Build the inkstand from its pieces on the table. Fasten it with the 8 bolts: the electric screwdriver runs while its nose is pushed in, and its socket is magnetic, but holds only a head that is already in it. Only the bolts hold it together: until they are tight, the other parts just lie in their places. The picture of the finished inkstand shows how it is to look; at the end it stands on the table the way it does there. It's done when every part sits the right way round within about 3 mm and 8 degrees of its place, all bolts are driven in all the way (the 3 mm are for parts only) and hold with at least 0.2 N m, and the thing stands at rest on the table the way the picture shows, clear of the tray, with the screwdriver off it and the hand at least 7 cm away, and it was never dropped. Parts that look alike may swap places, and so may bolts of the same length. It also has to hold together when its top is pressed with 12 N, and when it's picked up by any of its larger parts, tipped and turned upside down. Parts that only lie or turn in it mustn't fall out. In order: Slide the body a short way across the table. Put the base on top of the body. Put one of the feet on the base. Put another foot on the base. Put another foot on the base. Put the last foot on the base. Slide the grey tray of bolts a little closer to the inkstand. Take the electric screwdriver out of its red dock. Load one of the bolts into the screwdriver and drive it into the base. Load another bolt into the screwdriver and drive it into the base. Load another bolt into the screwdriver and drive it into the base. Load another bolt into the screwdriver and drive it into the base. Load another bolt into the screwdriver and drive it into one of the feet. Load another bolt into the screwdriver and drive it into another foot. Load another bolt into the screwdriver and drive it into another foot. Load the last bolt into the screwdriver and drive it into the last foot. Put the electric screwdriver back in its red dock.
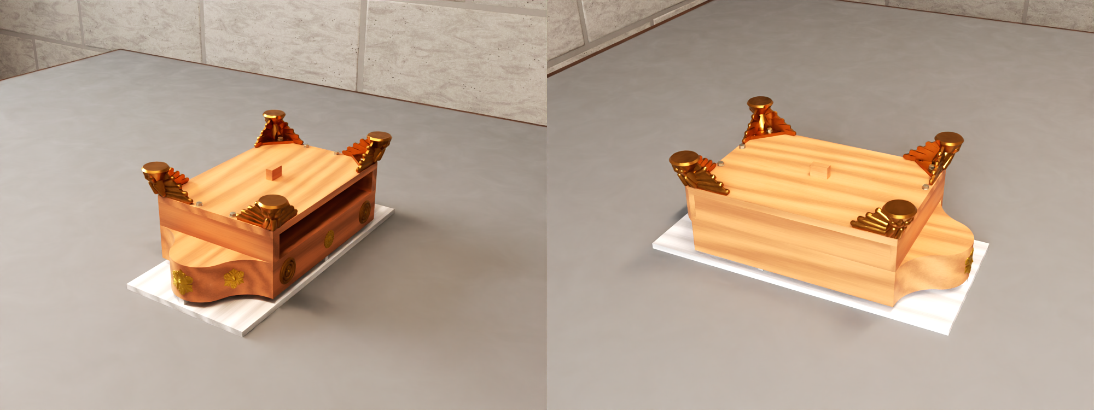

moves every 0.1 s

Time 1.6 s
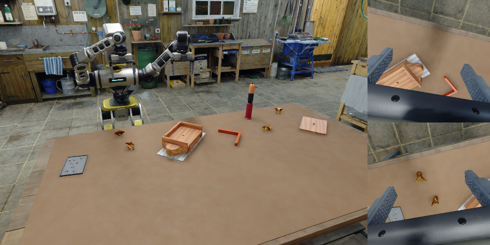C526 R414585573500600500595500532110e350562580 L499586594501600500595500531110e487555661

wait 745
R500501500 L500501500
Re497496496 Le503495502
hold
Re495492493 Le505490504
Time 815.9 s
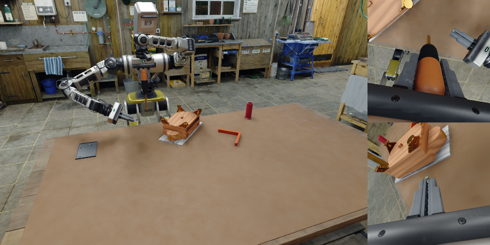C526 R431635538592539501480550416002e325604582 L447585548500600500404500472033e506544588

R525493518467488484500
R524493515471491486500
R524494512476493489500
R521495509482495492500
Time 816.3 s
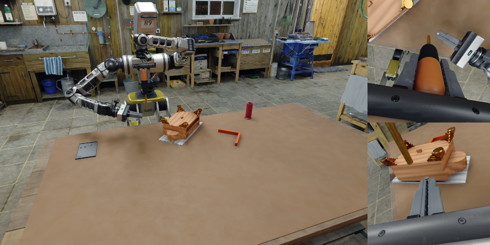C526 R442633545598520502500512401002e330616586 L447585549500600500404500472033e506544588

R517495507488497495500
R512496504493499497500
R508498501
R504499500
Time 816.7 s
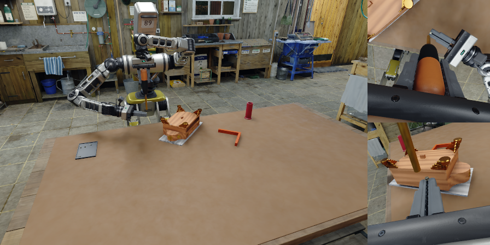C526 R448631546599515503503500400002e333620585 L447585548500600500404500472033e506544588

hold
hold
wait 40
L500500498
L500501497
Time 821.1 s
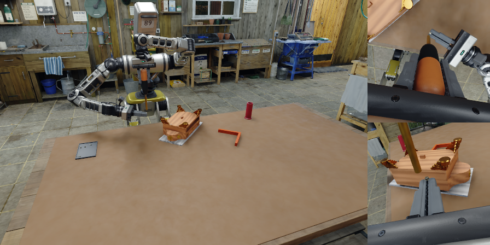C526 R448631546599515503503500400002e333620585 L447585548500600500404500472033e506545588

L499503496
L499504496
L500504497
L500504498
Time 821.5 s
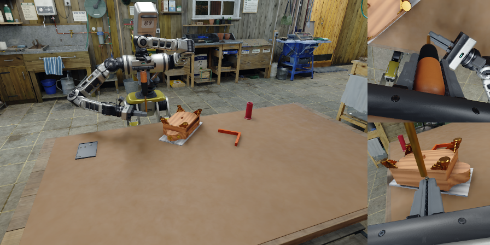C526 R448631546599515503503500400002e333620585 L447587546500600500404500472033e505546587

L500505499
L499505500
L500504500
L500504501
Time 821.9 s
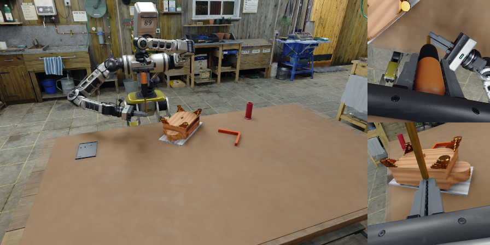C526 R447632546599516503503500400002e333620585 L447589546500600500404500472033e505546587

L500505501
L499505500
L499505499
hold
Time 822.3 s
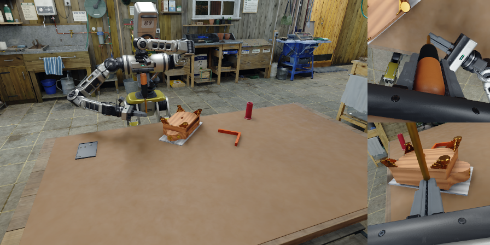C526 R447631546599516503503500400001e333620585 L447590546500600499404500471033e505547587

L500503500
hold
hold
L500502500
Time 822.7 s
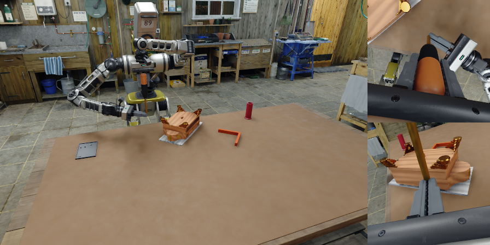C526 R447631546599516503503500400002e333620585 L447590546500600499404500471033e505547587

L499501500
L499500500
L499498501
L500498501
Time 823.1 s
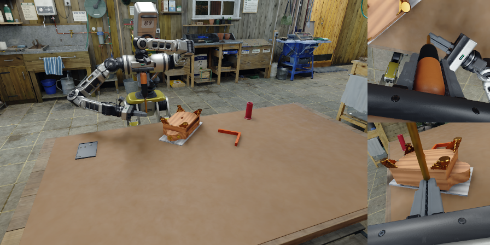C526 R448631546599516503503500400001e333620585 L447589546501600499404500471033e505546587

L500499501
hold
hold
hold
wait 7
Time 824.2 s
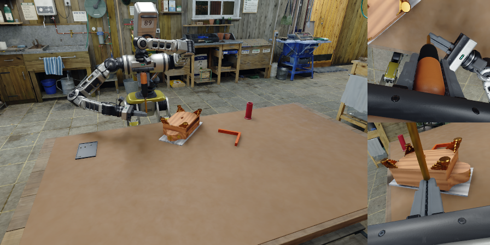C526 R448631546599515503503500400001e333620585 L447589546500600499404500472033e505546587

hold
hold
hold
hold
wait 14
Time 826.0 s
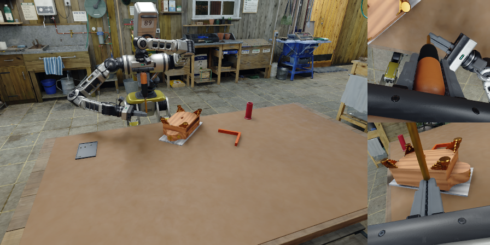C526 R447631546599515503503500400001e333620585 L447589546500600499404500472033e505546587

hold
hold
hold
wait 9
R501500500500500500515
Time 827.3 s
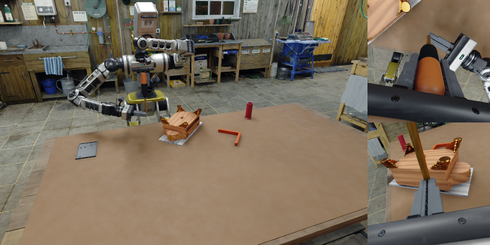C526 R447631546599515503503500400001e333620585 L447589546500600499404500472033e505546587

R501500500500500500506
R500500500500500500493
hold
L500499500
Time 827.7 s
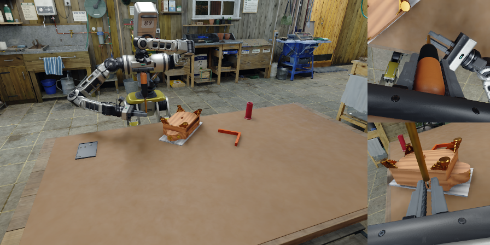C526 R448631546599515503503500400009e333620585 L447589546500600500404500472033e505546587

R498500501
R495500500 L500498500
R490499499500500501500 L500496500
R483500497501500503500 L502493500
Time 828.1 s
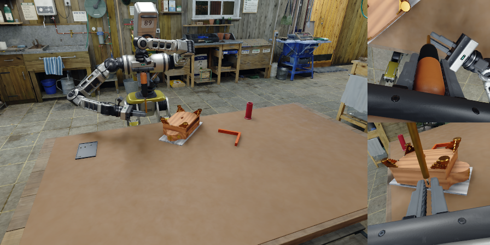C526 R445631546599516503503500400009e332619586 L447588546500600500404500472033e505546587

R473503494503501508500 L507491499
R465508489505502514500 L515490495
R460512483506502520500 L526492490
R457516479508503525505 L535495485
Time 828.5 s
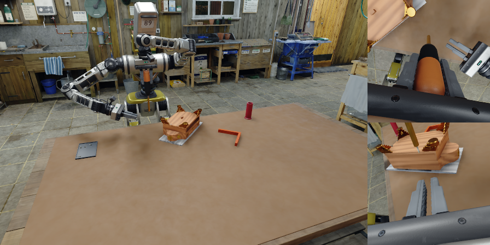C526 R431634542594535502500507400009e324607586 L453585544500600500404500472033e508546588

R454516476509505528500 L543498483
R452515475509507529500 L547498482
R451514476508508530497 L548496482
R451514477507509530500 L547496481
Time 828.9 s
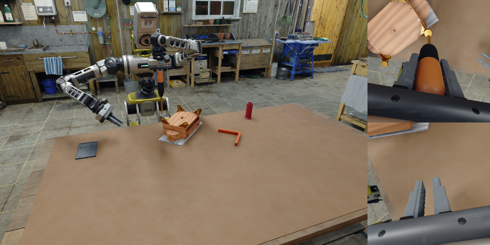C526 R411640531571570501485517403011e322596583 L473584536500600500404500472033e517548590

R451513476506509530500 L545499481
R451513475505510530500 L540503483
R450513475504510530500 L532507488
R451511477503510529500 L520512493
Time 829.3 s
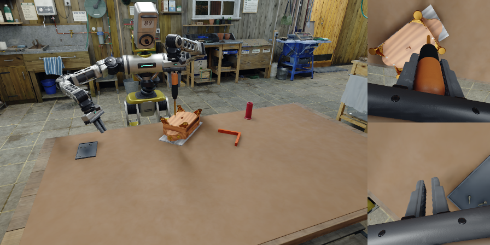C526 R389646521535594500463513408011e325595577 L490586529500600500404500472033e521550591

R456510479502510526500 L509517497
R464508482501508521504 L501518499
R476507487501505515500 L499514500
R486505493500503510500 L500508501
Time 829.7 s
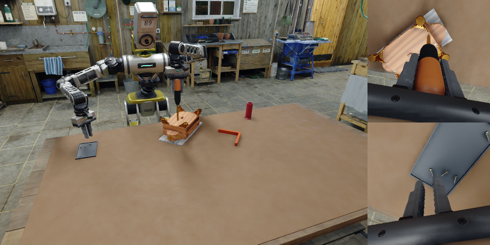C526 R373649513504600500450502414015e329595572 L492593528500600500404500472033e524554591

R495503498500501505497
hold
hold
hold
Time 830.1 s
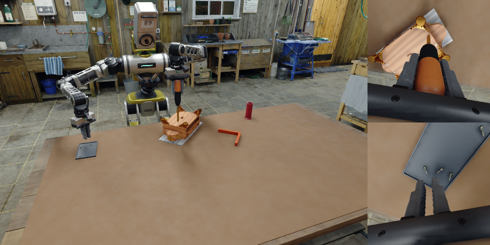C526 R372650512500600500449500414012e330595571 L492594528500600500404500471033e524554591

hold
hold
hold
hold
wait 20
